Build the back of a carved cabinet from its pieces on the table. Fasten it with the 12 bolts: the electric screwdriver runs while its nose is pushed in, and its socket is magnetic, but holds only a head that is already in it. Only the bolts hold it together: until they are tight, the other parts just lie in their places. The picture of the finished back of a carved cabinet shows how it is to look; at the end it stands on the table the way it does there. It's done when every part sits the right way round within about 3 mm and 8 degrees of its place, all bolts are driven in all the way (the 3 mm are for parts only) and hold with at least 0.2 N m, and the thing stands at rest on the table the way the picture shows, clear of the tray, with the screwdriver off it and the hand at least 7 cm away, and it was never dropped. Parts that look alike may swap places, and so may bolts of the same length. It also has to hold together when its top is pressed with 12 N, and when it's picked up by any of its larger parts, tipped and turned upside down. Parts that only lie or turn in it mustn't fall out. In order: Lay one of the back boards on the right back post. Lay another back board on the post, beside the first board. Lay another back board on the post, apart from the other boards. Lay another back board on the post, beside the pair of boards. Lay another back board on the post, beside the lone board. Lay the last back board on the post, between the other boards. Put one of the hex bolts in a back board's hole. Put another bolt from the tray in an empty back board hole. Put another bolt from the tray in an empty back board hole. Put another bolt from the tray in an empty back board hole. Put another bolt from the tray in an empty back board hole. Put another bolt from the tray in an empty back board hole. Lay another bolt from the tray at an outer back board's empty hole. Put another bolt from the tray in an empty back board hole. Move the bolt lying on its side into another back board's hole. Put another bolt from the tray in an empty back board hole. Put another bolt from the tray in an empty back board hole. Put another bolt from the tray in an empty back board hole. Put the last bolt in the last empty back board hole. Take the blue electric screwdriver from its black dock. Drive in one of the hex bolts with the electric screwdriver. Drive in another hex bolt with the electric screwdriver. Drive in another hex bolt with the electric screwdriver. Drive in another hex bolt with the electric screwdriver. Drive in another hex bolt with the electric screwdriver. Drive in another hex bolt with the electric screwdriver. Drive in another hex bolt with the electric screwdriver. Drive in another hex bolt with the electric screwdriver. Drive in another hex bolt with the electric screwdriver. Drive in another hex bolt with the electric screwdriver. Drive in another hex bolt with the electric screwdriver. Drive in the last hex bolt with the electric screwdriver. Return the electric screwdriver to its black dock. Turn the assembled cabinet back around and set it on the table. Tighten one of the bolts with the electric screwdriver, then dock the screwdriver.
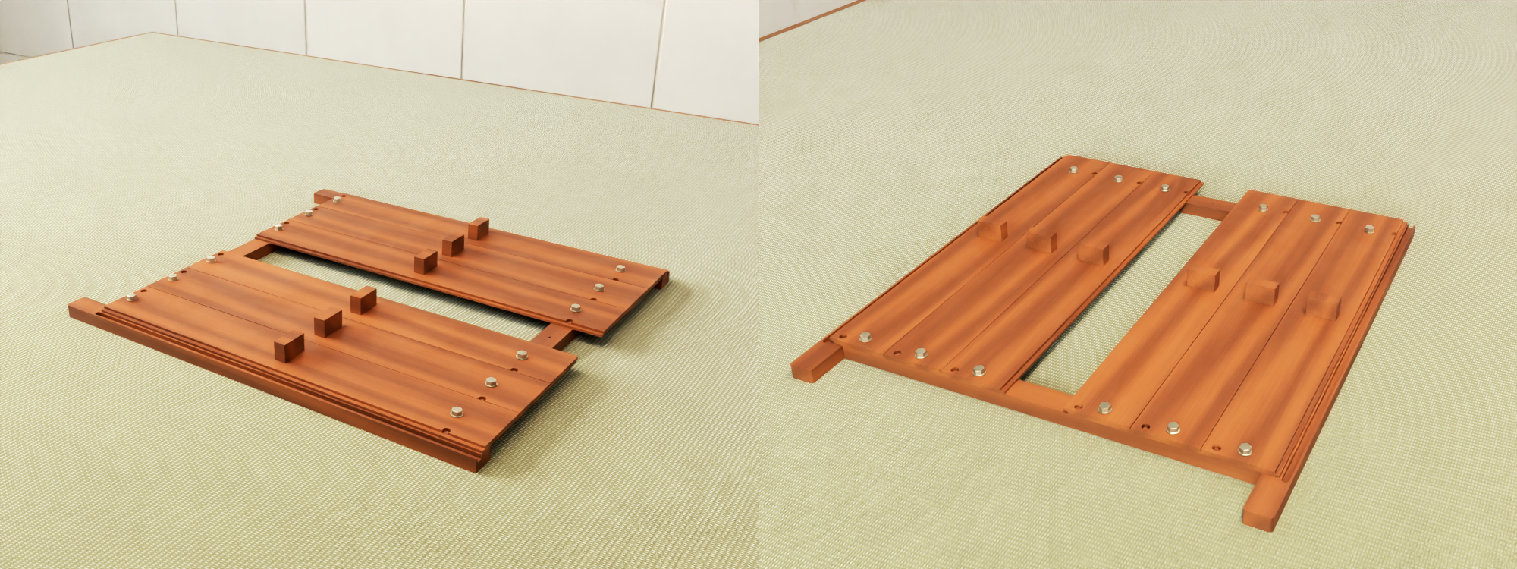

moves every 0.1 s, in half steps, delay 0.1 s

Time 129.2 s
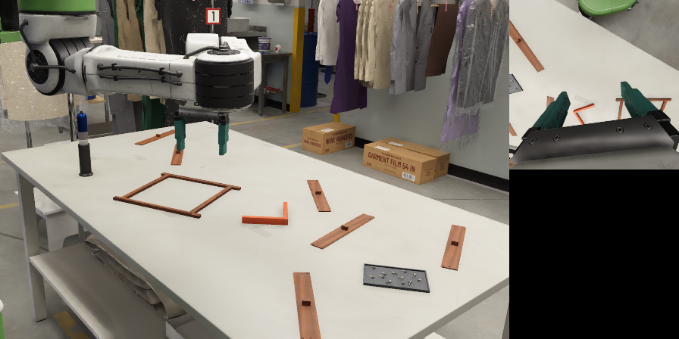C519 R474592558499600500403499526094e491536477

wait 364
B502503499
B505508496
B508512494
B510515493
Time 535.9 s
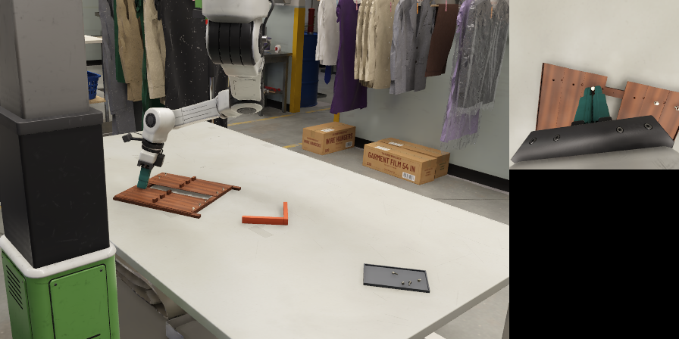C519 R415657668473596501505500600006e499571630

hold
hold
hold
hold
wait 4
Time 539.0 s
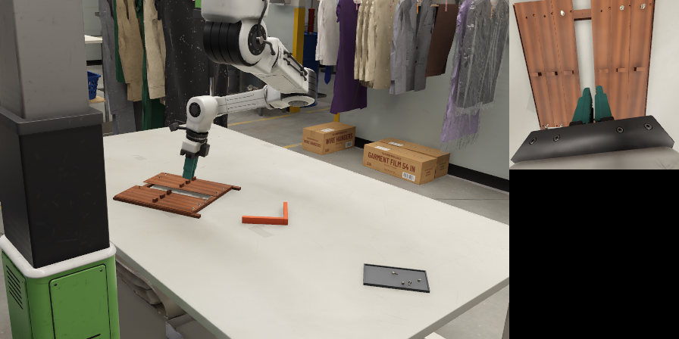C519 R459646663481598507535500594010e539563621

R603494475496522495500
R603498470496522495500
R605498467497524494500e571492438
R607496468498524495500
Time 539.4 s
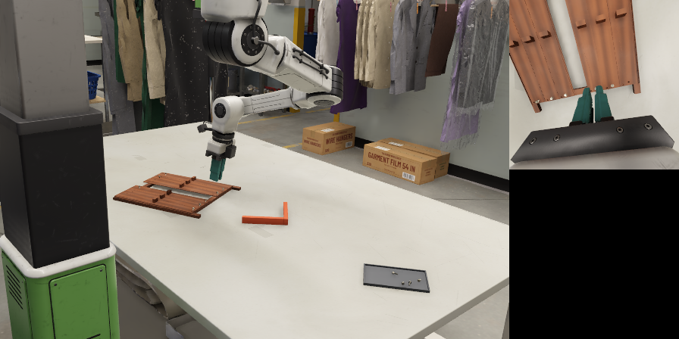C519 R482645657486599508551500586010e555560609

R606498465496524495500
R604498460496524495500
R600496455497526494500
R596496453497526494500
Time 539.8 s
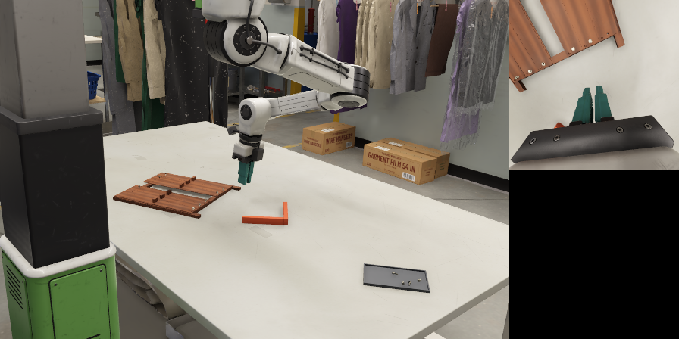C519 R505644648491599508566500575010e569556594

R592498449496524495500
R593500442495524497500
R592500440493526496500
R589498438494526495500
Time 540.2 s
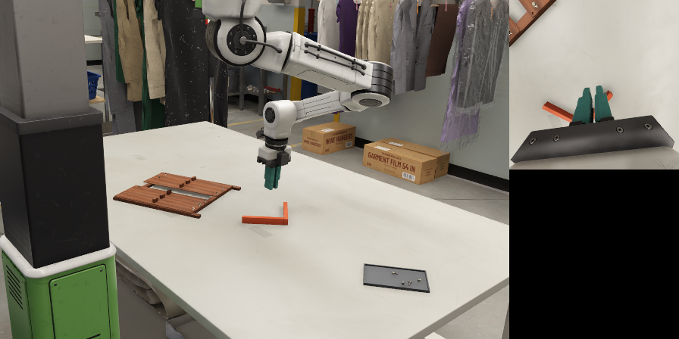C519 R525644636495600506579500561010e578552577

R585500436496526495500
R584500433495526497500
R582500430493526496500e517484412
R577502425495524497500
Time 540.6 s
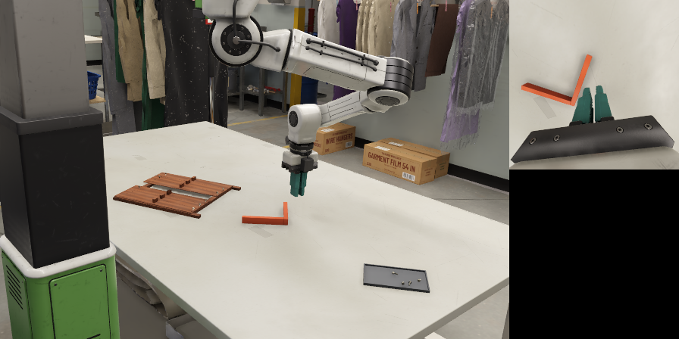C519 R541644624498600503588500547010e582549563

R575502422495524497500
R573500416495526497500
R569498414494526499500
R566500412494524499500
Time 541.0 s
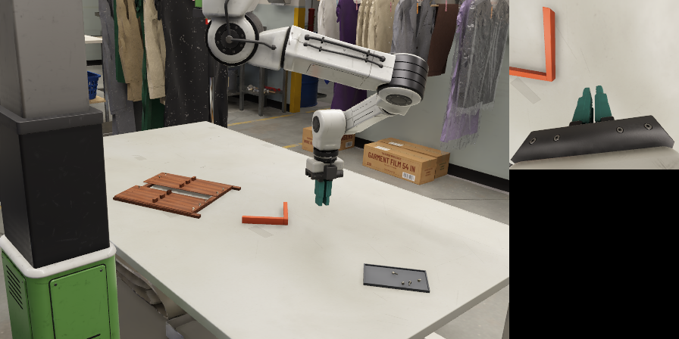C519 R557644606500600499596500529010e584544543

R564502412494524499500
R560504407494526499500
R555502407494524499500
R551502407494522499500
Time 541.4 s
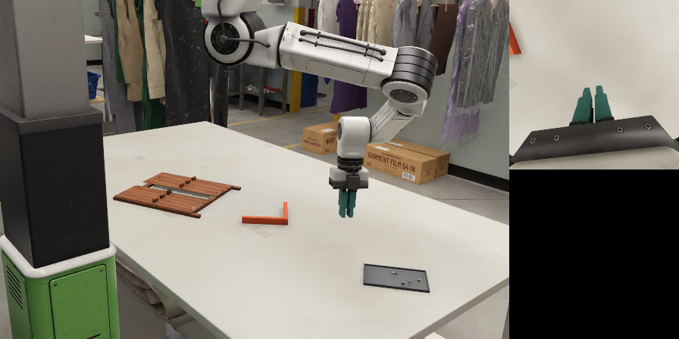C519 R572645584500600494600500509010e581538521

R548502408494524499500
R546502402494524499500e472488429
R542504398496522500500
R540502397495522502500
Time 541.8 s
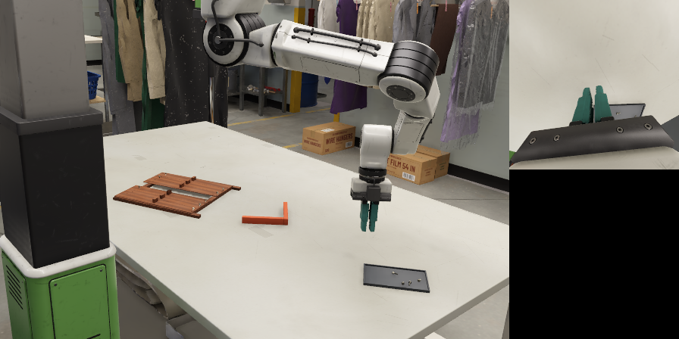C519 R581646566499600490600500493010e577535509

R537502398493522501500
R536504397494522499500e452510432
R530504398496522500500
R525506400496520503500e454506445
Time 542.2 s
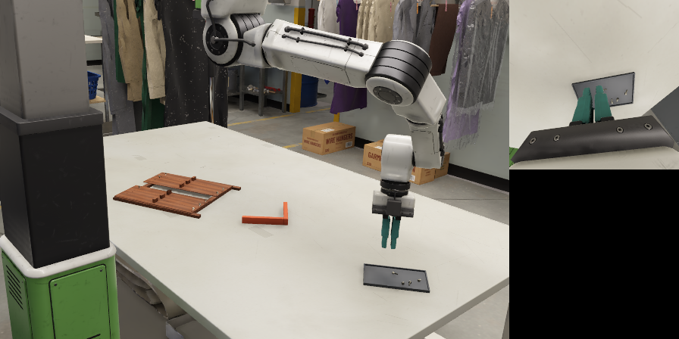C519 R589646544497599487597500477010e568534495

R521506407495518502500
R516508416496516500500e465506464
R514508435497512501500e465516468
R510506455497508501500e472520476
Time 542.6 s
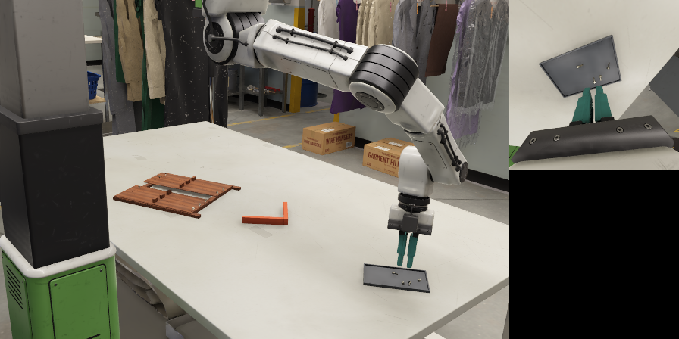C519 R593648523494599485593500464010e558536483

R505502478498504499500
R502500492
hold
hold
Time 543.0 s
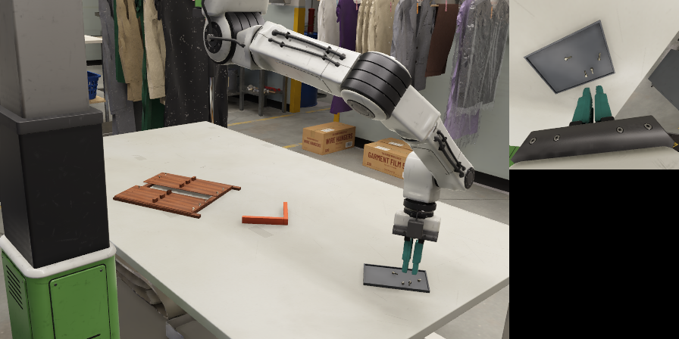C519 R594649520494599484592500462010e556538481

hold
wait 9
R500502500495502502500
R501504503488502505500
R502508505479500510500
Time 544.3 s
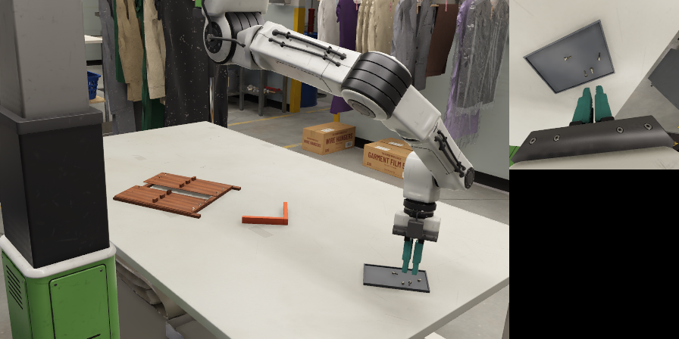C519 R594649520493598483592500461010e557538482

R503512506468500513500e553522563
R506514510459502517500e553544575
R506514510457502518500
R505512512457500518500e547552596
